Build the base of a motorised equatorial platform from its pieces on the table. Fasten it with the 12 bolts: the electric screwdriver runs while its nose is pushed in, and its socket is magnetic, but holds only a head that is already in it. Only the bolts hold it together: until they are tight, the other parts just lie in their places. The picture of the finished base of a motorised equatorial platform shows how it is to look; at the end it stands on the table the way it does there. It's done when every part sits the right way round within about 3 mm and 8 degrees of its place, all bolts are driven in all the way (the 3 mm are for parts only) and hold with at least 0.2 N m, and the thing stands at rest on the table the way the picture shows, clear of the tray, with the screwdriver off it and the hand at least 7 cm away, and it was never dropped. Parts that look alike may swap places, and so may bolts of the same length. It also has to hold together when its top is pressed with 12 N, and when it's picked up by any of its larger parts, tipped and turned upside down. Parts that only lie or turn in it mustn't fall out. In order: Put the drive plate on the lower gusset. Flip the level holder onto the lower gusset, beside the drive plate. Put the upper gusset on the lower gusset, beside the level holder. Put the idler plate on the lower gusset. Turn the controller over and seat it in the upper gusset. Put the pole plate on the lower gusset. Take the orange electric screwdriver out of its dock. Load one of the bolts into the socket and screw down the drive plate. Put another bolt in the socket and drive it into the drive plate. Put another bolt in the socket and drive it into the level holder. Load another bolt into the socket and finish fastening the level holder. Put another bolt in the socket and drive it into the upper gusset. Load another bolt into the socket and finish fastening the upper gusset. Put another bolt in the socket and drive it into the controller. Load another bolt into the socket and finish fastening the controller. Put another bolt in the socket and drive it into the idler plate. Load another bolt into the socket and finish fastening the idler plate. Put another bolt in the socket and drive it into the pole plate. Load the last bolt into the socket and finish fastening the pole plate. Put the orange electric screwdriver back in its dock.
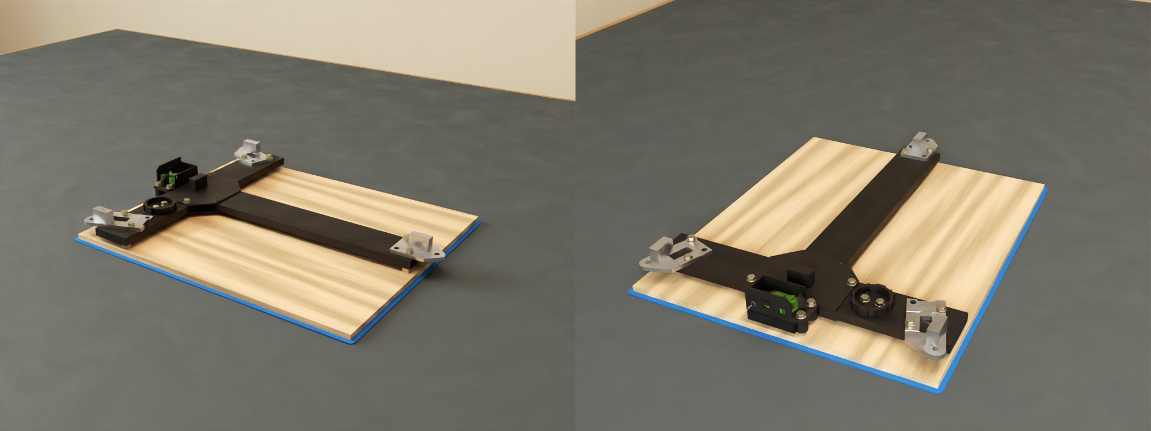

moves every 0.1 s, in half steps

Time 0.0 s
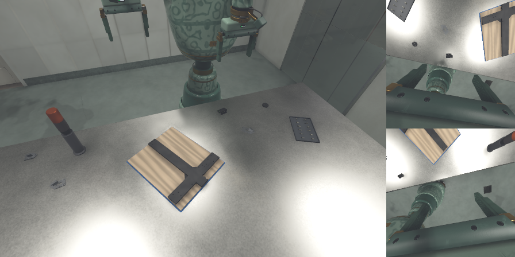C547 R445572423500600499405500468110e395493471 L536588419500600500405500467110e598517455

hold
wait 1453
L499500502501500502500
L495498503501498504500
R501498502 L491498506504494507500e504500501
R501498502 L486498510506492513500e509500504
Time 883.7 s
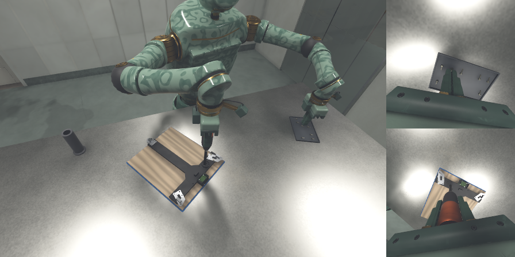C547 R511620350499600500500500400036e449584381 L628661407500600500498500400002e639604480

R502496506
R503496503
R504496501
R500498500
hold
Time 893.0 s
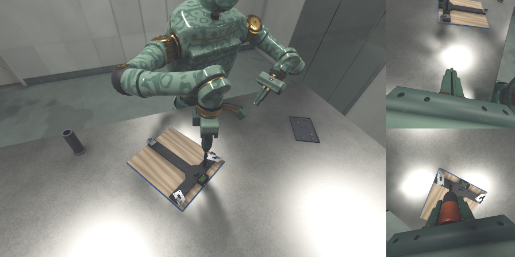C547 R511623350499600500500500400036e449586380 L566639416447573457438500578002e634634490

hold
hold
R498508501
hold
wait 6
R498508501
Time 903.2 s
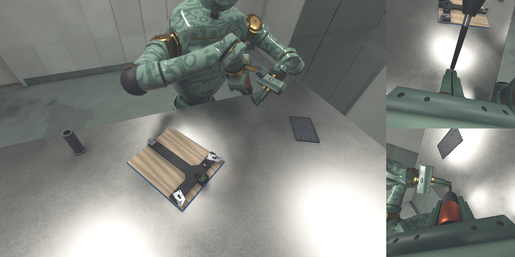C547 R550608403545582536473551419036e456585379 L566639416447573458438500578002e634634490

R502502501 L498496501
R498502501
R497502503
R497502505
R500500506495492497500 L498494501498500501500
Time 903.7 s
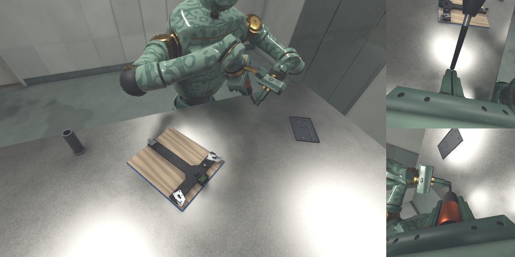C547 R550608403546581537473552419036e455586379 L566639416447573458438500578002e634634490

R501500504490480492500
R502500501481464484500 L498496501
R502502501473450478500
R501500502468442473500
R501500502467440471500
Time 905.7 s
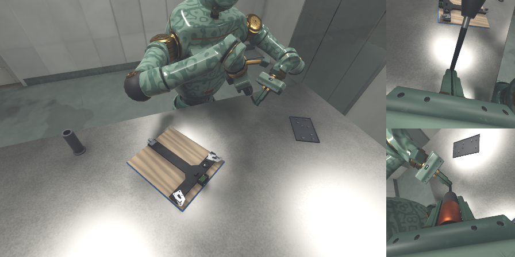C547 R550608403545581537515534407036e458590378 L566639416447573457437500578002e634634490

hold
R501498502
hold
hold
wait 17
L498498501500500500520
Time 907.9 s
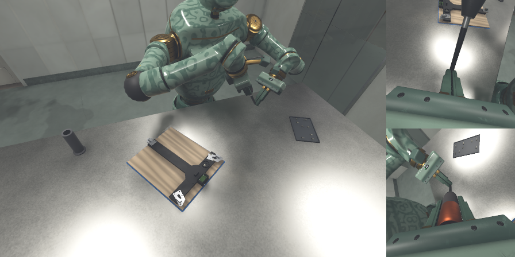C547 R550608403545581537515533407036e458590378 L566639416447573457438500578002e634634490

hold
hold
hold
hold
hold
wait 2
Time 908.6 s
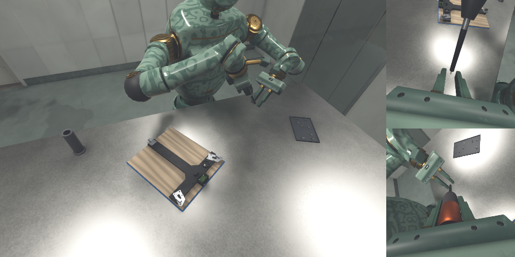C547 R550608403546581537516533407036e458591378 L566639416447573457438500578022e634634490

hold
hold
hold
hold
hold
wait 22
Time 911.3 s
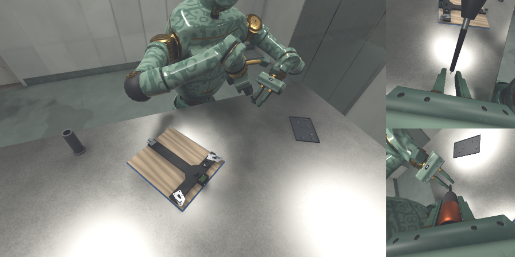C547 R550608403546581537516533407036e458591378 L566639416447573457438500578022e634634490

hold
hold
hold
hold
hold
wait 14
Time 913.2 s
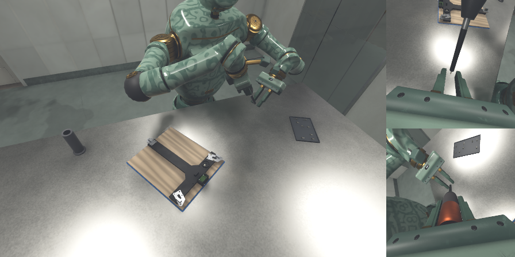C547 R550608403546581537516533407036e458591378 L566639416447573457438500578022e634634490

hold
hold
hold
R496494499 L503496503
R490486492498500501500 L510490508499502498500
R480480480497500505500 L524486506500508494500
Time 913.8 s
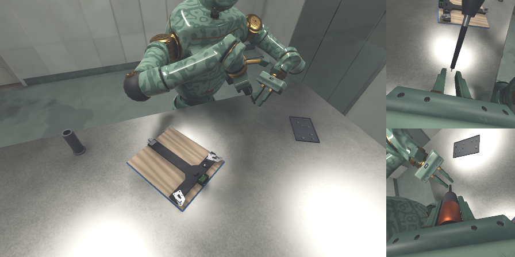C547 R549607402545581537516533407036e457590379 L567638417447573458438500578022e635633491

R466482457492502510500 L544492494504518484500
R454488438486502516500 L561500481506526476500
R447492427483502521500 L573506472506534469500
R446492423483504523500 L583510469510538466500e503458456
R444496422481504524500 L587514468509540464500
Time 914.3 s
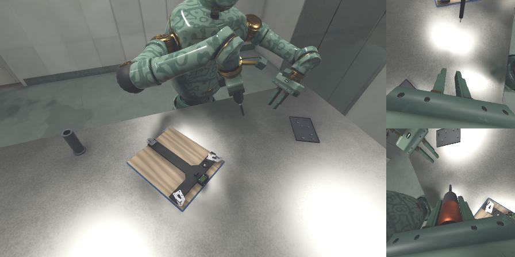C547 R537605386532591526509524403036e453583380 L585639412456587475462507592022e637622484

R443502420481504524500 L586520466509540462500
R442502422481504524500 L585522469508538461500
R442504422481504524500 L585524471507538463500
R443508420481504524500 L585530469507538463500
R447514425481502524500 L581534470507536463500
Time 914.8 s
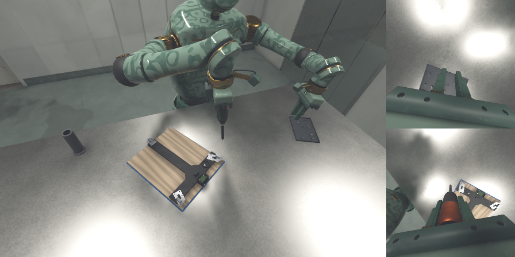C547 R522607364511599509502509400036e452578381 L609646403482598495502506600022e633614472

R454518436484502519500 L567538474506530469500
R464522452487502514500 L547540481504522478500
R480526472492502508500 L524536489500510485500e481528491
R491524490 L508528498498502492500
L501514502
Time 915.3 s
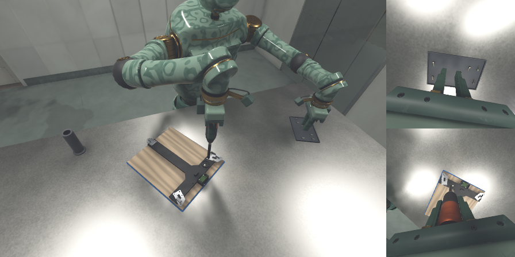C547 R514614352500600500500500400036e451580381 L621656399499600500520500598022e627619467

R501500502 L500504500
L500500500500500500500
R501498502501500502500
R499496502
hold
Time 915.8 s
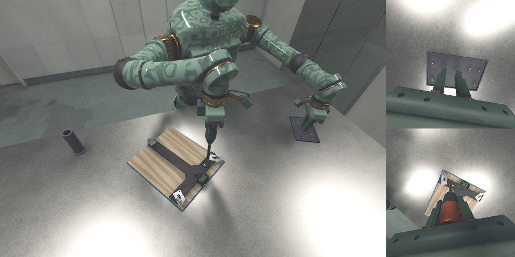C547 R514614352499600500500500400036e451580381 L621657399499600500520500598022e627619467

hold
hold
hold
hold
hold
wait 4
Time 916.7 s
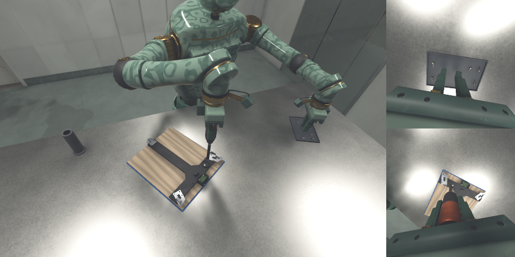C547 R514614352499600500500500400036e451580381 L621657399499600500520500598022e627619467

hold
hold
hold
hold
hold
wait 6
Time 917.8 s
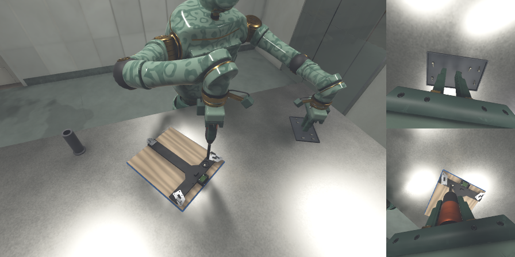C547 R514614352499600500500500400036e451580381 L621657399499600500520500598022e627619467

hold
hold
hold
hold
hold
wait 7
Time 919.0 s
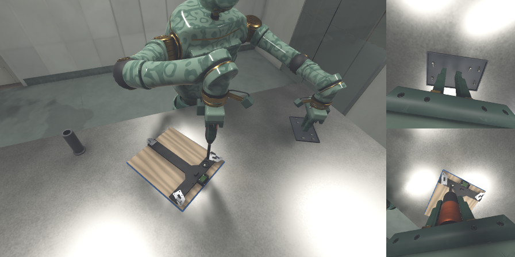C547 R514614352499600500500500400036e451580381 L621657399499600500520500598022e627619467

hold
hold
hold
hold
hold
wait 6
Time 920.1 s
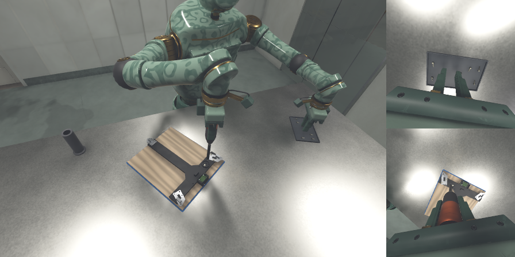C547 R514614352499600500500500400036e451580381 L621657399499600500520500598022e627619467

hold
hold
hold
hold
hold
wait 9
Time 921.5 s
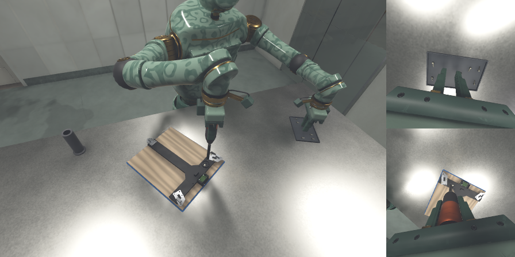C547 R514614352499600500500500400036e451580381 L621657399499600500520500598022e627619467

hold
hold
hold
hold
hold
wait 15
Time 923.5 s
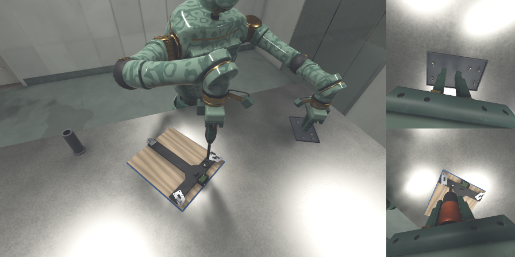C547 R514614352499600500500500400036e451580381 L621657399499600500520500598022e627619467

hold
hold
hold
hold
hold
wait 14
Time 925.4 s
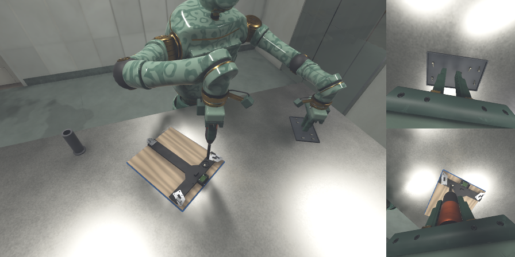C547 R514614352499600500500500400036e451580381 L621657399499600500520500598022e627619467

hold
hold
hold
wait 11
R499500502 L499494502
R498508501 L499484502
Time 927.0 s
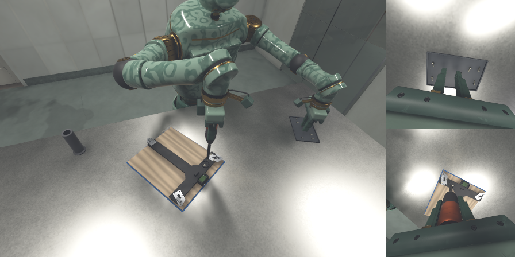C547 R514615352499600500500500400036e451581381 L621657399499600500520500598022e627619467

R496516501 L502472499
R496518501 L516466490500494500500
R498514501 L532472479500490500500
R498508501 L541496475500488500500
R497502503 L541520475498486501500
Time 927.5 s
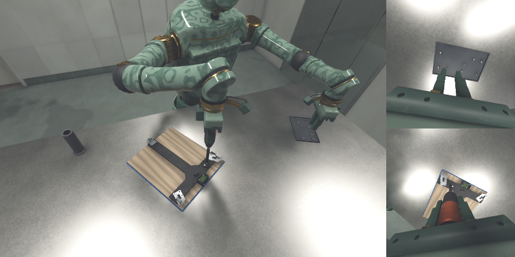C547 R513619352499600500500500400036e450584380 L627651394499600501514500599022e625613463

R501498504 L525530485
R505498503 L509526495499498498500
R499496504 L502514499
R493496504499500498500
R496496499
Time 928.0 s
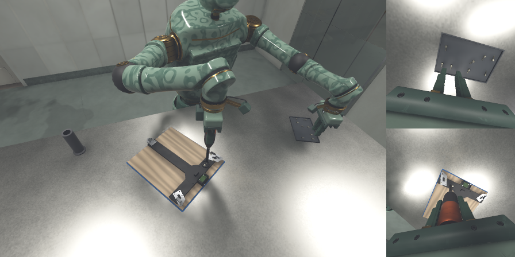C547 R513620352499600499500499400036e449584381 L630657392499600500510500600022e623615461

R501498496
R504498501
R503498505
R497496503 L499498502
R494496500
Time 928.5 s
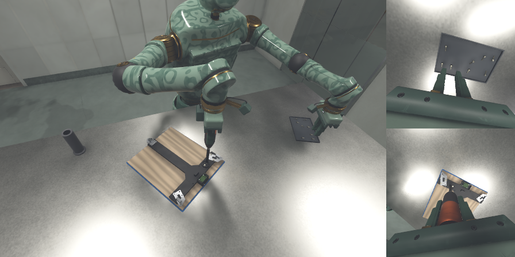C547 R513620352499600500500500400036e450584380 L630657392499600500510500600022e623615462

R499498498
R506498498
R503496505
R498494509
R497496505
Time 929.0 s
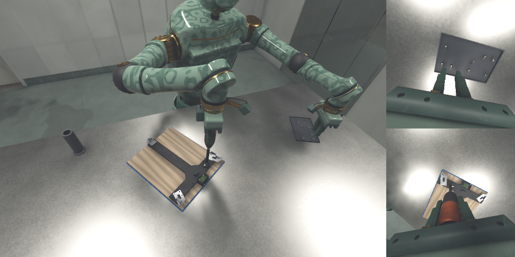C547 R513620352499600499500499400036e450584380 L630657392499600500510500600022e623615462

R498498501
R499498498
hold
hold
hold
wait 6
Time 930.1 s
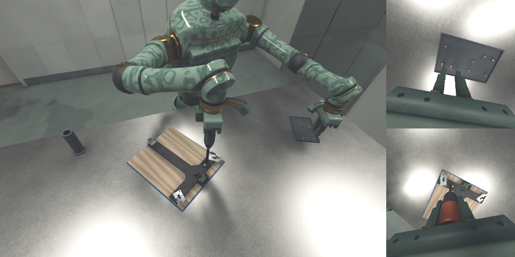C547 R513620352499600500500500400036e450584380 L630657392499600500510500600022e623615462

hold
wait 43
L498498501500500500487
R501500502 L498502501500496500500
R499504502 L500506500500490500500
R499506502 L500512500500490500500
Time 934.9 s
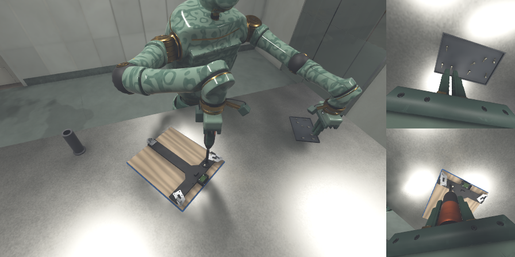C547 R513621352499600500500500400036e450584380 L630658392499600500505500600007e622615461

R501506502 L501514502498492501500
R501508502 L501514502
L500512500500498500500
R500506500 L498508501
hold
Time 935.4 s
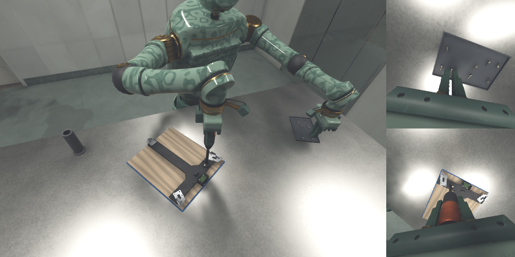C547 R513621352499600500500500400036e450585380 L630661392499600500502500600007e622617462

R501506502
L500500500499500498493
hold
L500500500500500500500
hold
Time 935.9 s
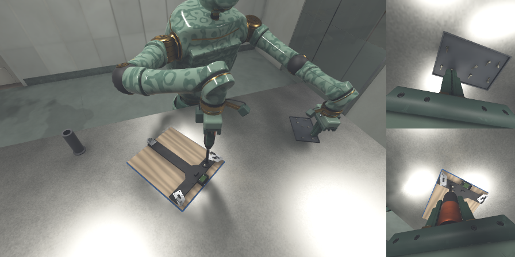C547 R513622352499600499500499400036e450585380 L630661392500600500502500600002e622618462

hold
hold
R500506500
hold
hold
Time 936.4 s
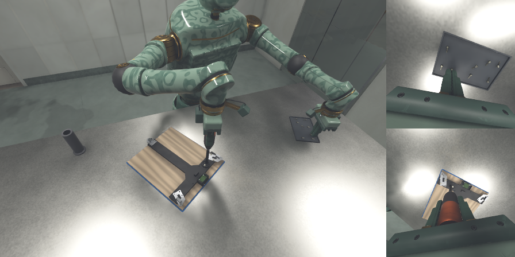C547 R513622352499600500500500400036e450585380 L630661392500600500502500600002e622618462

hold
hold
hold
R501506502
hold
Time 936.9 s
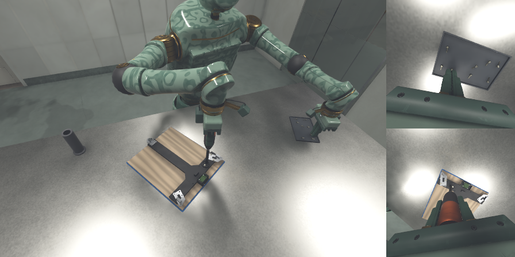C547 R513622352499600499500499400036e450585380 L630661392500600500502500600002e622618462

hold
hold
hold
hold
hold
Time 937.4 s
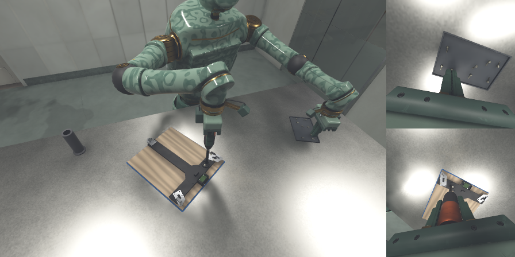C547 R513622352499600499500499400036e449585380 L630661392500600500502500600002e622618462

hold
hold
R500506500
hold
hold
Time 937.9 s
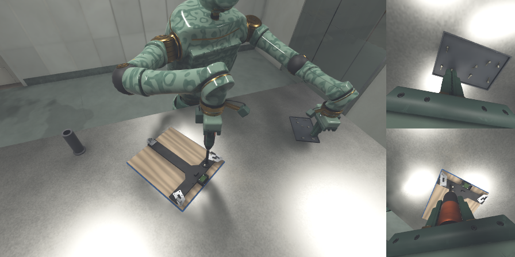C547 R513622352499600500500500400036e449585380 L630661392500600500502500600002e622618462

hold
hold
hold
hold
hold
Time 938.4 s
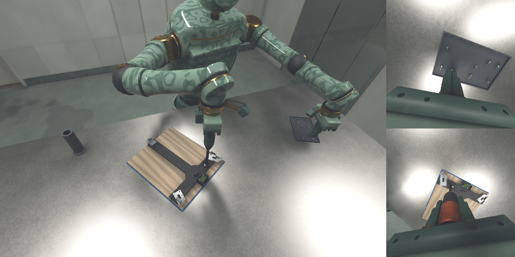C547 R513622352499600500500500400036e449585380 L630661392500600500502500600002e622618462

hold
R501506502
hold
hold
hold
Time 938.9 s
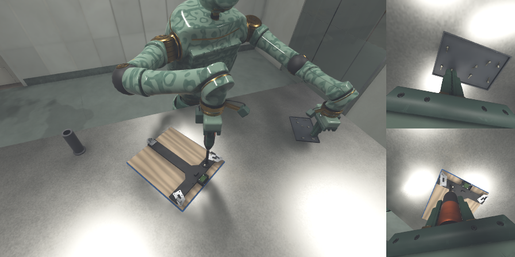C547 R513622352499600499500499400036e449585380 L630661392500600500502500600002e622618462

hold
R502506499
hold
hold
hold
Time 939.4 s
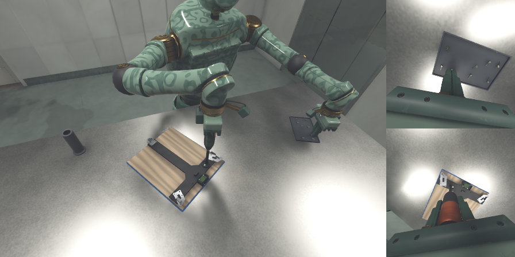C547 R513623352499600500500500400036e450585380 L630661392500600500502500600002e622618462

hold
R501506502
hold
hold
R500506500
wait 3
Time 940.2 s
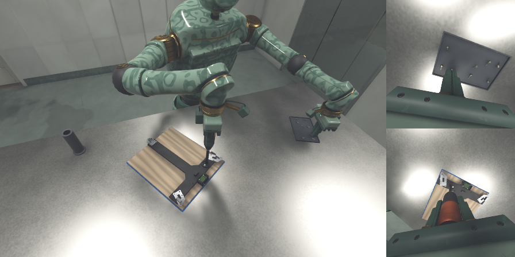C547 R513623352499600500500500400036e449586380 L630661392500600500502500600002e622618462

hold
hold
hold
R501508502
hold
hold
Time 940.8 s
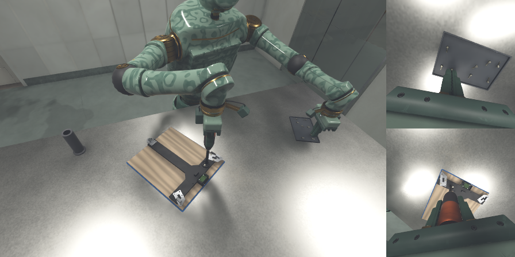C547 R513623352499600499500499400036e449586380 L630661392500600500502500600002e622618462

hold
R502506499
hold
R501506502
hold
hold
